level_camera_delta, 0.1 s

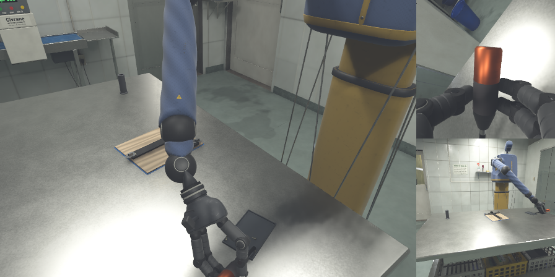R 53 591 368, 45 64 -62, -76 64 11, 28, tips 0 -26 176, 15 24 177, -15 25 178. Base. Camera 669, 0 54 84, 100 0 0

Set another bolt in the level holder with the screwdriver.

R502499502500500500485t500520493i500484494m500483494 B500500500
